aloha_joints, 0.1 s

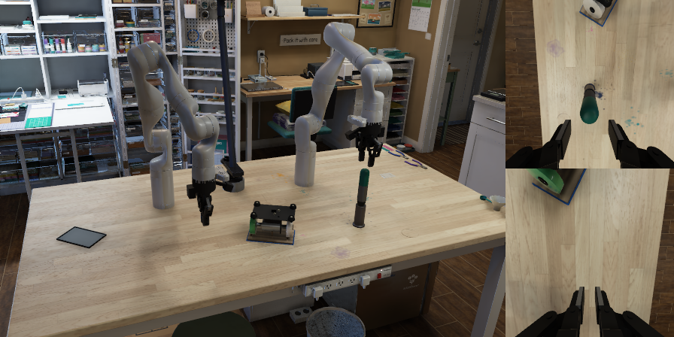R joints -13 32 -32 98 20 56 64, 503 -263 161, 0 0 -100, 100 1 0, 15. L joints -21 18 -23 91 7 72 86, 479 359 281, 1 -1 -100, -100 -2 -1, 52. Camera 1773 -578 891, -86 33 -39, 35 94 1
[-0.364, 0.321, -0.393, 1.590, 0.122, 1.251, 1.506, 0.61, -0.227, 0.556, -0.562, 1.714, 0.348, 0.971, 1.110, 0.18]

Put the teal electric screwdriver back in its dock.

[-0.361, 0.320, -0.393, 1.568, 0.121, 1.278, 1.505, 0.61, -0.227, 0.556, -0.562, 1.714, 0.349, 0.971, 1.110, 0.18]
